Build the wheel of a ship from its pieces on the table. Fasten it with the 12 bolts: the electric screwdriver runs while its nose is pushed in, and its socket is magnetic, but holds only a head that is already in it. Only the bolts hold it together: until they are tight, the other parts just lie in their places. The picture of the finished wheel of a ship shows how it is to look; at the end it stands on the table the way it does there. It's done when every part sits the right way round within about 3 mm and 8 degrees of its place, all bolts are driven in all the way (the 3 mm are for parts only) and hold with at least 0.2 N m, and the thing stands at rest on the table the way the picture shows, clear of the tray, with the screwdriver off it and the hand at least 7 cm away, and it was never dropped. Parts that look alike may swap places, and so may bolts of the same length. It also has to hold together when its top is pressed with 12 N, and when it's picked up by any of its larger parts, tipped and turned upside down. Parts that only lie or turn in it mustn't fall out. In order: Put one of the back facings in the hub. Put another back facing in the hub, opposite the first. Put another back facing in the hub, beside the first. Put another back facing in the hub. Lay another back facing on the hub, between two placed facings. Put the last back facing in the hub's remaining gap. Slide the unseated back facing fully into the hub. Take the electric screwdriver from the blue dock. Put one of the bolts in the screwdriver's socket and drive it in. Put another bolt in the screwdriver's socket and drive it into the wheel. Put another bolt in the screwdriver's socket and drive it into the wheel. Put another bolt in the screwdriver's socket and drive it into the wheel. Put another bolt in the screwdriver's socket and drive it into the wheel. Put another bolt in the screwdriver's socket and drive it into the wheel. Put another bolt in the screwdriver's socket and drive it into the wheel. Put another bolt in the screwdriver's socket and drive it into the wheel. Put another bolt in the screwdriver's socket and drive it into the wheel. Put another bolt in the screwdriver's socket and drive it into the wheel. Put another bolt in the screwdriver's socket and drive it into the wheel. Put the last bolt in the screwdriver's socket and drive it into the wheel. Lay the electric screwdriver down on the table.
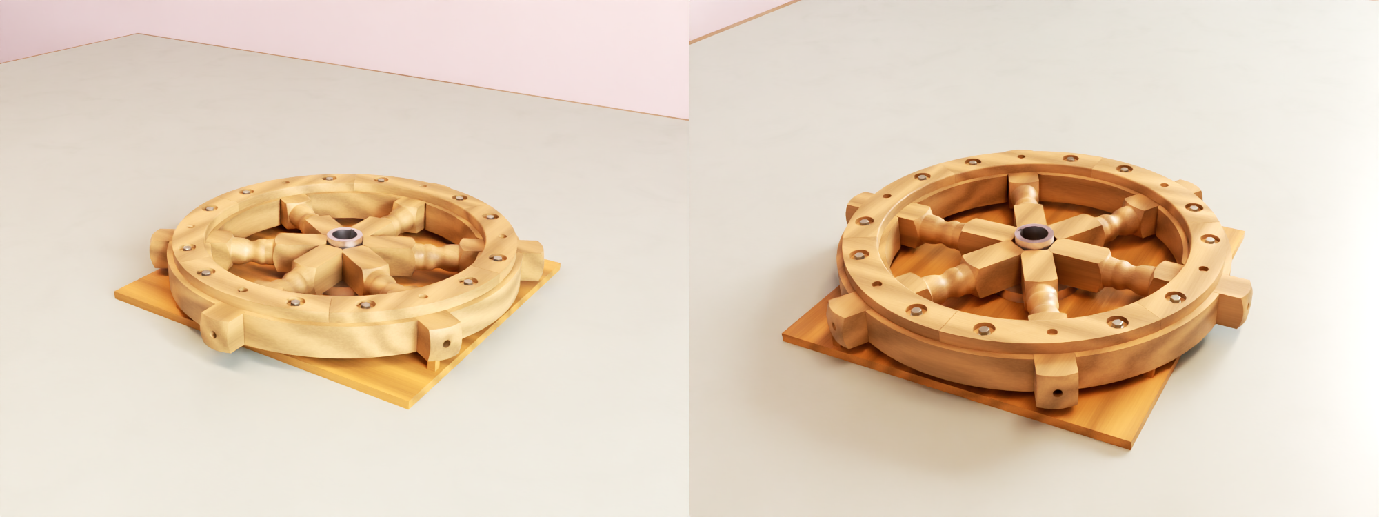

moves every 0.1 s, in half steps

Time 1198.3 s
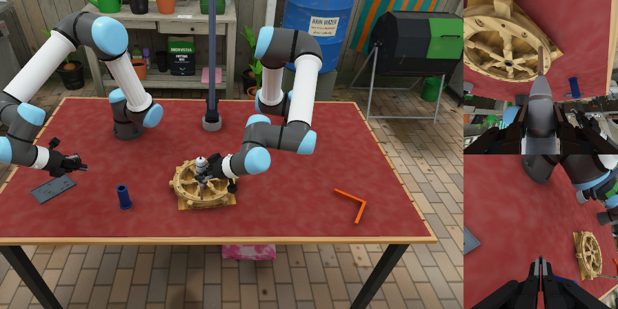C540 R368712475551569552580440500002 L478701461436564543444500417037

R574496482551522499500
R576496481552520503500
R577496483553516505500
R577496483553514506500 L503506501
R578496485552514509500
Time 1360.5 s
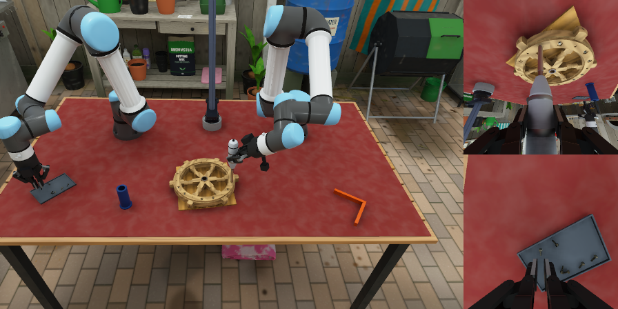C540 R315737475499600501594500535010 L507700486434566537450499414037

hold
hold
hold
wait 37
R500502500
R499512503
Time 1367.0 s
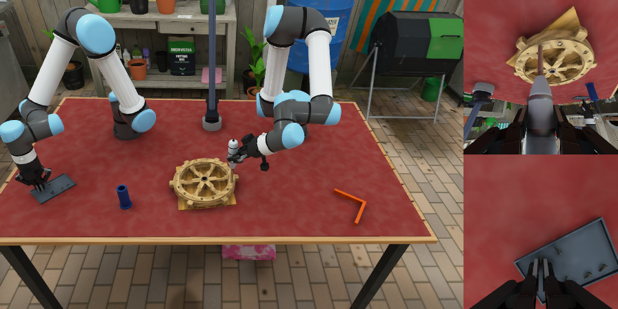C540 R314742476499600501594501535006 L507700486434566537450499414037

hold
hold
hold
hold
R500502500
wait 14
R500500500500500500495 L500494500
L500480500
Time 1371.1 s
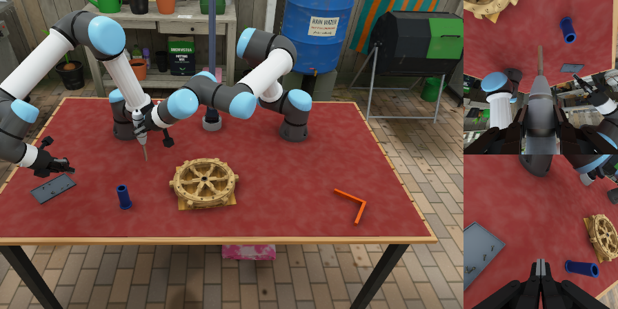C540 R358712471548575545587453486000 L424664475439566545441500419037

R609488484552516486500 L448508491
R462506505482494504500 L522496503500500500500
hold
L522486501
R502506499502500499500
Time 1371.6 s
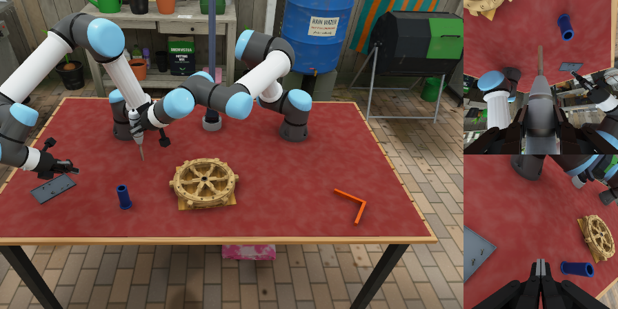C540 R359713471549574546587453485000 L423664475439566545441500420037

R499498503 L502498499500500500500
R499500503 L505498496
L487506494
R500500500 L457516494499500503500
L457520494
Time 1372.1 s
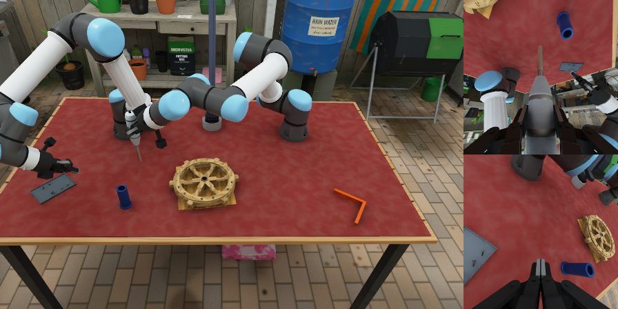C540 R359712471549574546587453484000 L419665474439566545441499420037

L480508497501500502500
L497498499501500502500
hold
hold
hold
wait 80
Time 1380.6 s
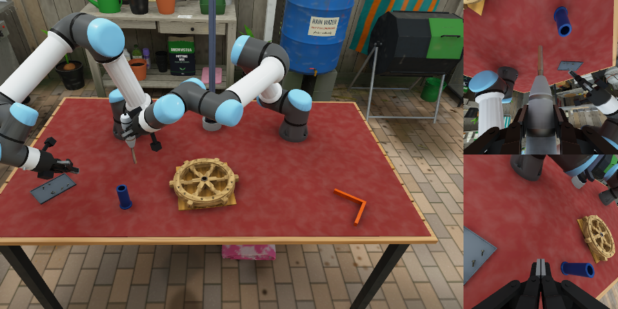C540 R359712471549574546587453484000 L416667474438565545440499420037

R497500499498500501514 L503498501
R485502501494498502510 L514494504
R467504503489496504500 L532492508500496500500
R447508506480492509500 L553488511500494500500
R429514508472490512500 L569484516500494500500
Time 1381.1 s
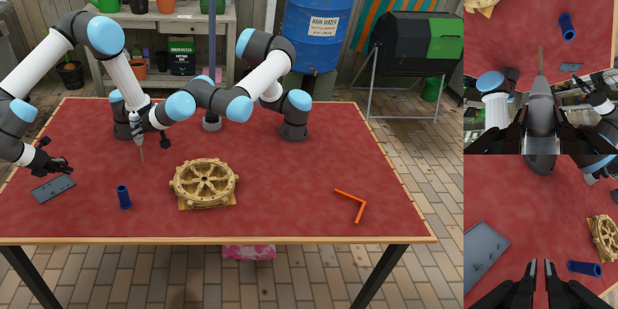C540 R350714472544581540589455493010 L425665476437564543443499418037

R414518509467486516500 L579484519500492500500
R407524512467484520500 L579488521499490498500
R405530513466484525500 L570496518499492498500
R409538511467482527500 L556504514500494500500
R419548510468482528500 L537512508502496499500
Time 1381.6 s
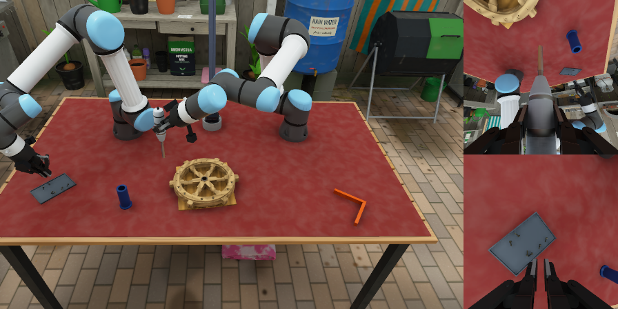C540 R328721475526595520594471516010 L442664480434564538449498414037

R433556509471482532500 L520512503
R453558506475484530500 L507510502
R472552504480488528500
R484542503487492522500 L500498500
R494530502492494513500
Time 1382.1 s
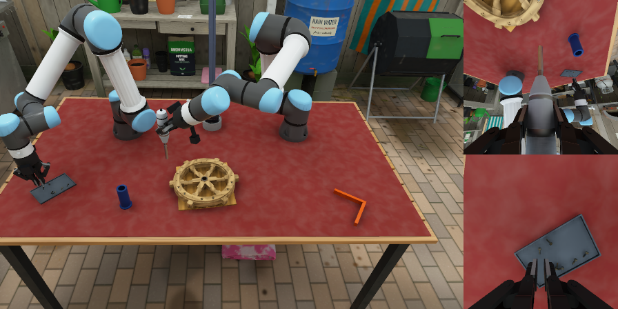C540 R316735476501600502595498532010 L445666481434565538450499414037

R498516501
hold
hold
R500500500
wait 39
R500506500
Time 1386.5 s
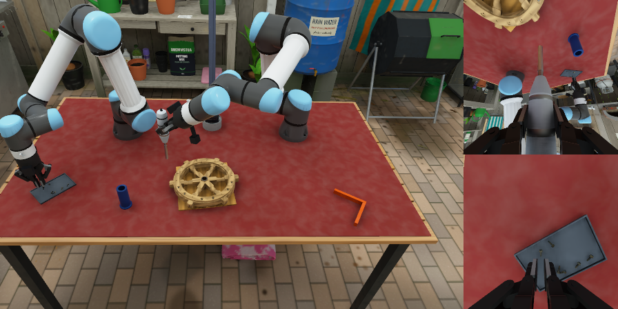C540 R316737476499600501595500533010 L445666481434565538450499414037

R501518497
R501526497
R502522499
R501514502
R501508502
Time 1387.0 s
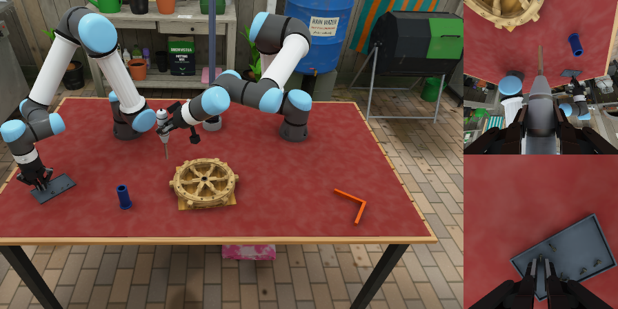C540 R316742476500600501595500533010 L445666481434565538450499414037

R500506500
hold
hold
R502500499500500500503
R502500499500500500503
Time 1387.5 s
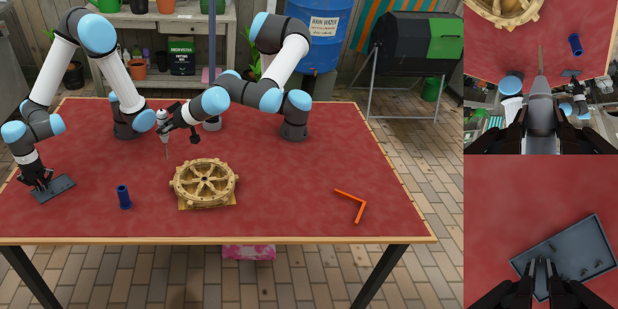C540 R316742476500600501595500532013 L445666481434565538450499414037

R500500500500500500494
hold
hold
hold
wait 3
R499500503
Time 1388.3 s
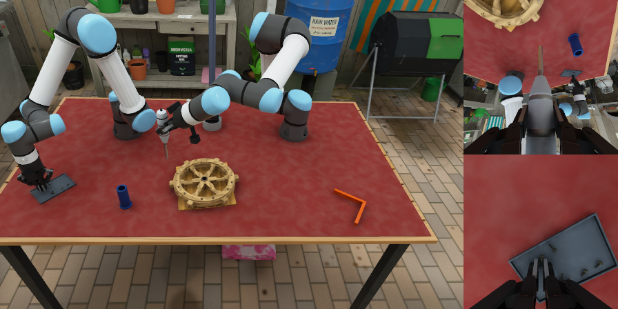C540 R316742476500600501595500532006 L445666481434565538450499414037

R498502505
hold
hold
hold
hold
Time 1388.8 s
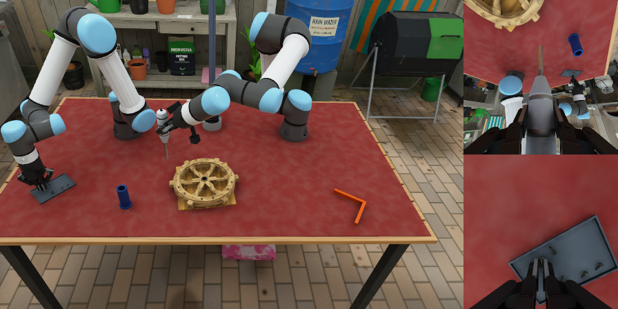C540 R316743476500600501595500532006 L445666481434565538450499414037

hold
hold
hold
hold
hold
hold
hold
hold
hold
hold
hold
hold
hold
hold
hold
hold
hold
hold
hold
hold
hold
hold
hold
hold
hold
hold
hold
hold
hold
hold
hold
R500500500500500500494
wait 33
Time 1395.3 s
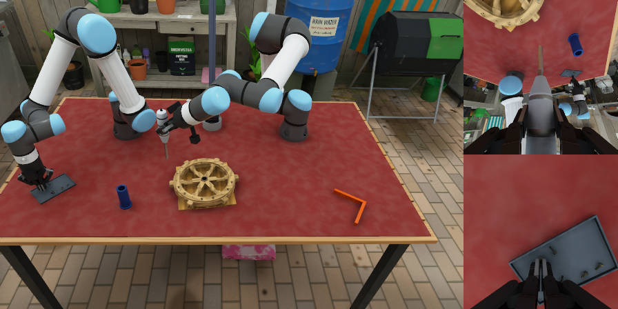C540 R316743476500600501595500532002 L445666481434565538450499414037

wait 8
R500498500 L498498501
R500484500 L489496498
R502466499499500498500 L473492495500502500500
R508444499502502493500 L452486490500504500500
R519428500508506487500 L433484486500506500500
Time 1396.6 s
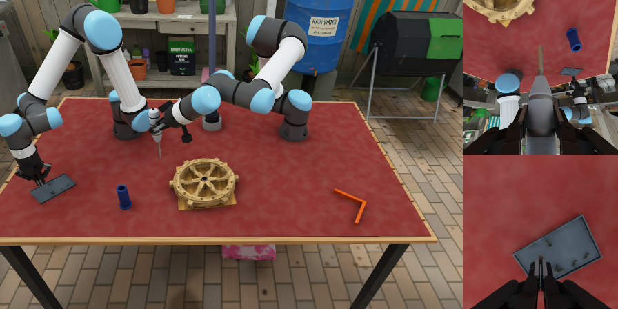C540 R317733476502600501595497531003 L437664479435565539448499415037

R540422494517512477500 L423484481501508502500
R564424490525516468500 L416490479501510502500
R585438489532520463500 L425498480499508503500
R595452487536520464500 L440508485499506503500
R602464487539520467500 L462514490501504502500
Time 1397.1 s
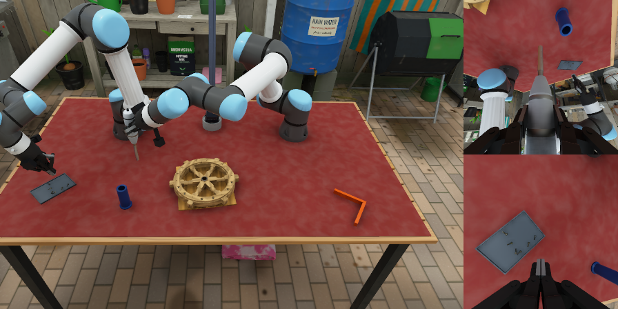C540 R337717474531592523594466511000 L418664474438565544441499419037

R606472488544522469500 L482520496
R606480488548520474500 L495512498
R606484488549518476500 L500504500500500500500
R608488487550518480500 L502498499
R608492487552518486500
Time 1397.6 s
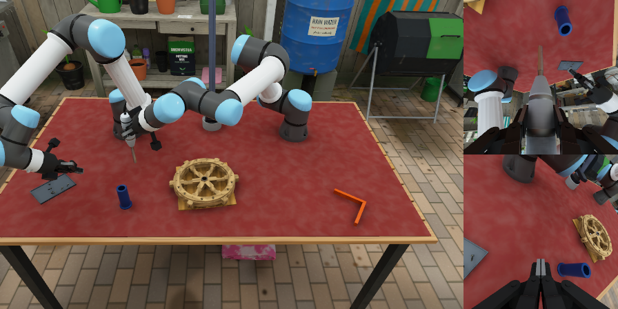C540 R366712471552568551585453476000 L416666474438565545441499420037

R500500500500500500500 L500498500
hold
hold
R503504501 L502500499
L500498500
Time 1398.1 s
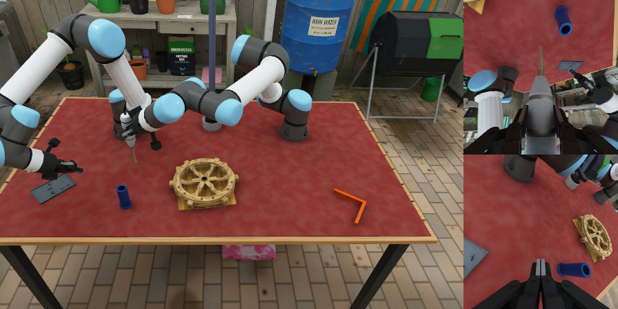C540 R363712471551571549586453479000 L416666474438565545440499420037

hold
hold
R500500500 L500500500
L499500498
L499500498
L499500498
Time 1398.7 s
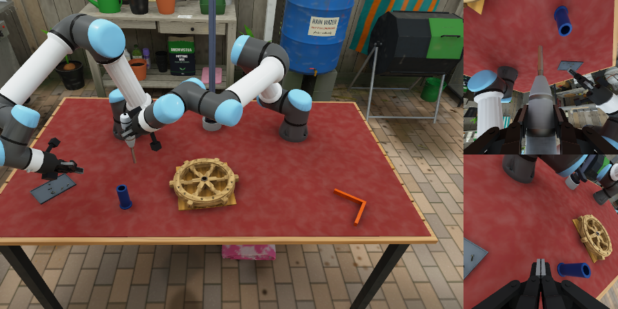C540 R363712471551571549586453479000 L416667474438565545441499420037

hold
hold
hold
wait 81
R496502499501502502514
R482504502500504506510
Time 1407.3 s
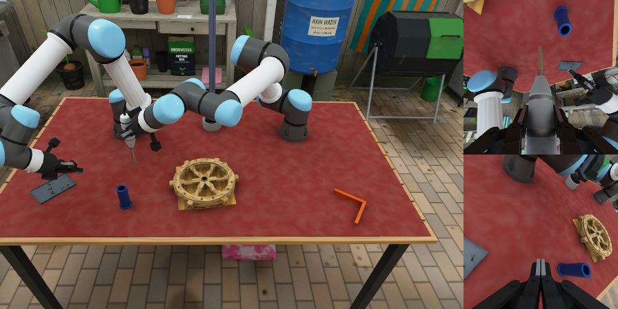C540 R363712471551571549586453479000 L416667474438565545441499420037

R465506504498510513500
R447508506495520523500
R435512508494528532500
R431514510494534536500
R431516510494538538500
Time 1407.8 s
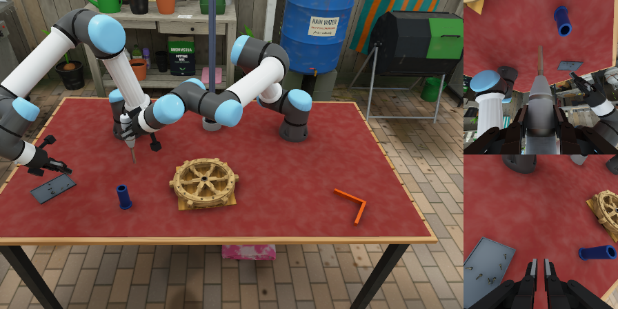C540 R348715473542583536588472462010 L416667474438565545441499420037

R433520509493540539500
R435524508490540538500
R437528508490542538500
R439534507489542536500
R441540506489544534500
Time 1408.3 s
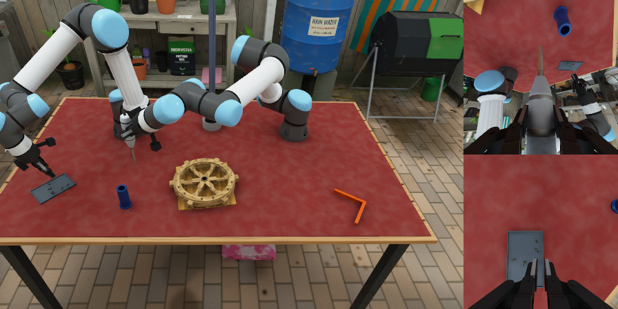C540 R332721475524595518575494434010 L416667474438565545441499420037

R445544507488544532500
R460550506487540530500
R472552504488536526500
R485544501490526519500
R496530499494514513500
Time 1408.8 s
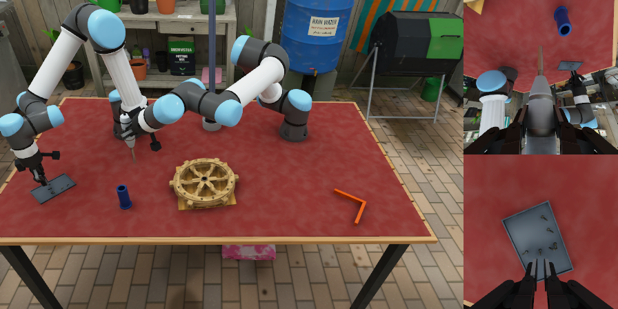C540 R321735476502600502544501410010 L416667474438565545441499420037

R500516500
R500506500499502503500
hold
R500500500
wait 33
R500502500
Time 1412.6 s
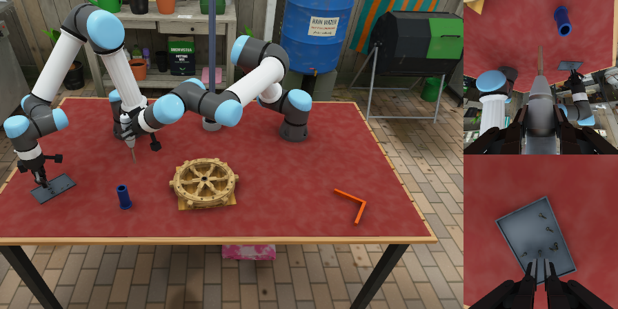C540 R321737476499600501542501409010 L416667474438565545441499420037

R498512501500496500500
R496522499501492502500
R496522499
R497516499
R500510500
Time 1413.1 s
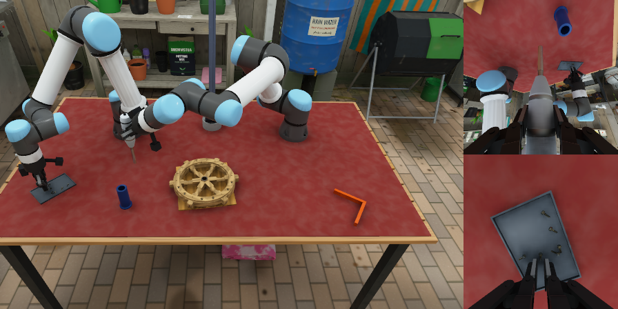C540 R320741476499600501545502411010 L416667474438565545441499420037

R500506500
R500504500
R500504500
hold
hold
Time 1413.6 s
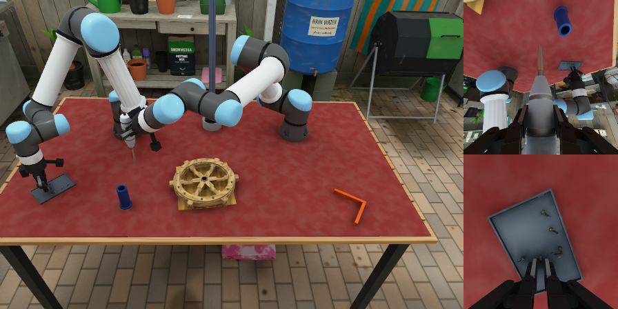C540 R320742476498600501545502411010 L416667474438565545441499420037

R500500500500500500503
R500500500500500500503
R500500500500500500503
R500500500500500500495
hold
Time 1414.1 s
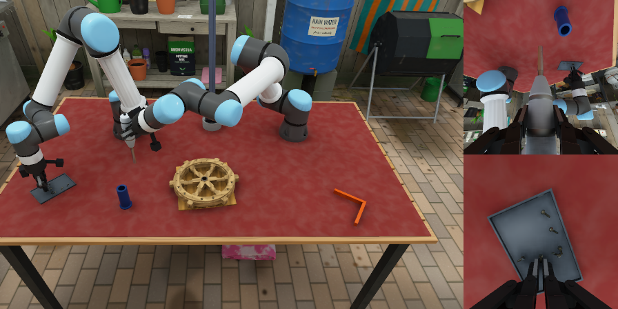C540 R320742476498600501545502411006 L416667474438565545441499420037

hold
hold
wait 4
R503500501499500498500
R505500502
R503500503
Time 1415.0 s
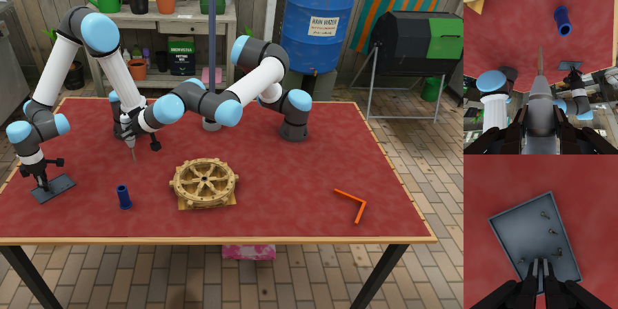C540 R320742476499600501545501411006 L416667474438565545441499420037

hold
hold
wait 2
R500500500500500500495
hold
hold
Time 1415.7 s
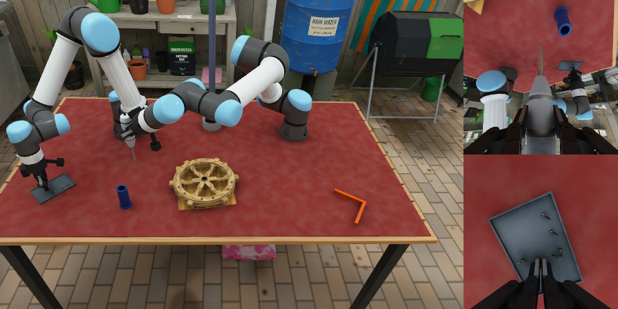C540 R320742476499600501545501411002 L416667474438565545441499420037

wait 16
R500498500
R500488500
R500478500
R500474500
R500474500
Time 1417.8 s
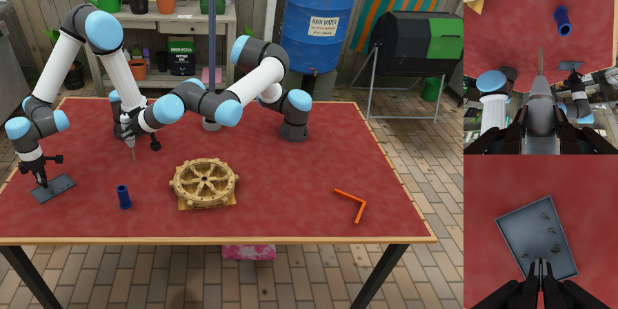C540 R321738476499600501545501411002 L416667474438565545441499420037

R500472500
R500472500
R500474500
R500480500
R500488500
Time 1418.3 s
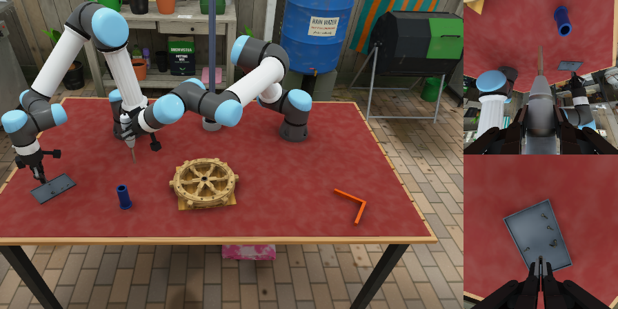C540 R321731476499600501545501411002 L416667474438565545441499420037

hold
hold
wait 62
R502490499501500497500
R506476498504496494500
R518460498506492487500
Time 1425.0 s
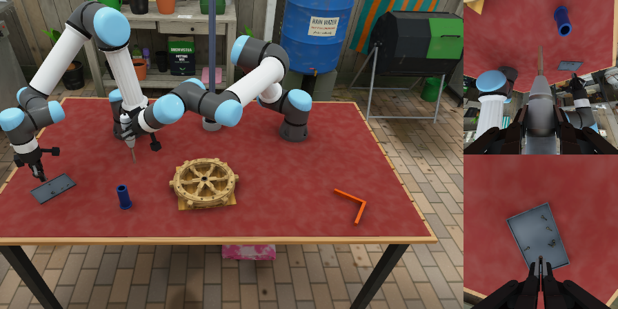C540 R322728476502600503547501412002 L416667474438565545441499420037

R535452498510490481500
R549454493513488476500
R560460489516486473500
R567468491518484472500
R573474491518486472500
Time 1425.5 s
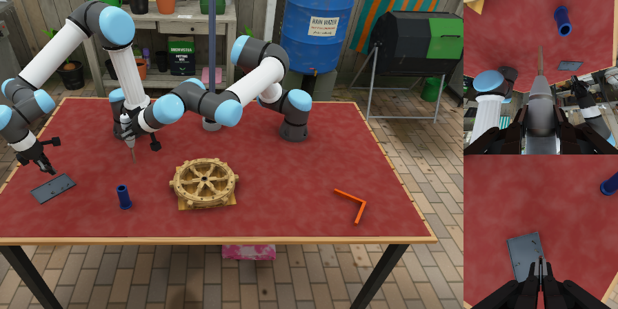C540 R337717474522596517558501419002 L416667474438565545441499420037

R575480490517486471500
R575486490517486471500
R575490490520488472500
R576494488520488472500
R576494488520488472500
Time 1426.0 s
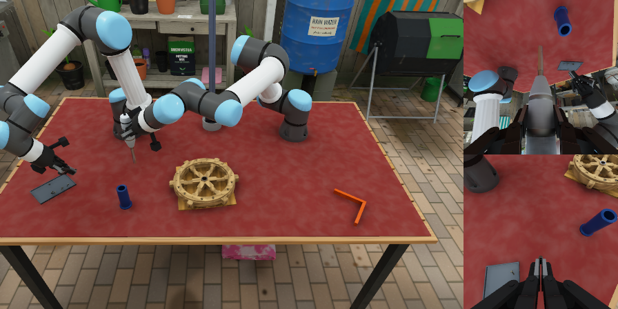C540 R357714472541584536568499426002 L416667474438565545441499420037

R574492488522490471500
R574492488522490473500
R573494489522490473500
R574494488522490473500
R574496488525492474500
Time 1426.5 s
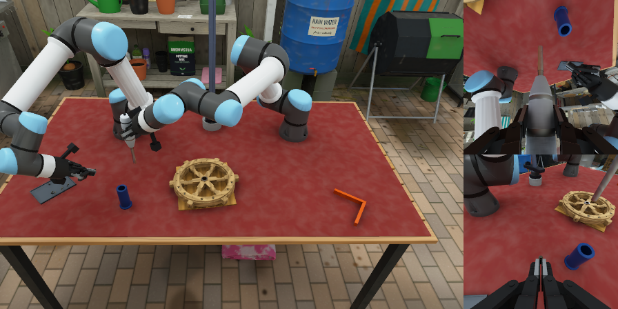C540 R377711469554563556574496433002 L416667474438565545441499420037

R575498490525494476500
R574498493527494475500
R572496493527494475500
R572498493527494475500
R573498497528494477500
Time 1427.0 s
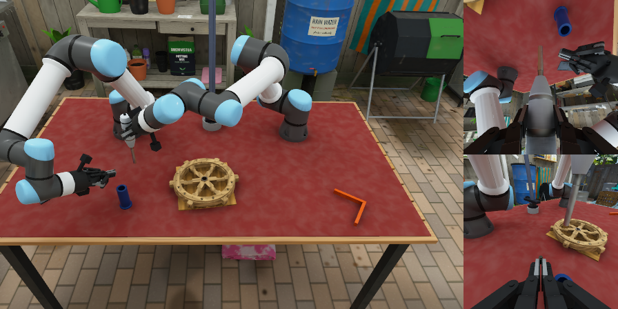C540 R397710467560536572578497437002 L416667474438565545441499420037

R575498503529496479500
R573496508527496482500
R563498511526498484500
R548500517521498488500
R532502518513500493500
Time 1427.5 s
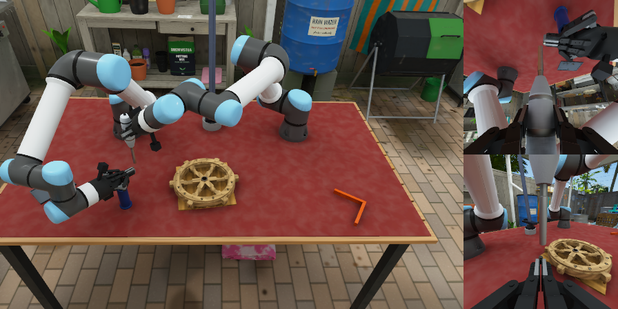C540 R413710470560511579580500439002 L416667474438565545441499420037

R517502513506500498500
hold
hold
R500500500
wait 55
L502504499500496500500
